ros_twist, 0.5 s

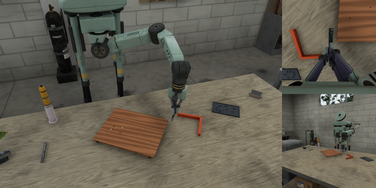R 726 295 87, -1 0 -100, -59 -81 0, 0. Base. Camera 1466 -94 779, -78 22 -58, 28 96 -1

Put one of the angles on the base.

twist: {linear: {x: 0.000, y: 0.000, z: 0.000}, angular: {x: 0.00, y: 0.00, z: 0.00}}
gripper: {position: 0.000}
cmd_vel: {linear: {x: 0.099, y: -0.169}, angular: {z: -0.002}}
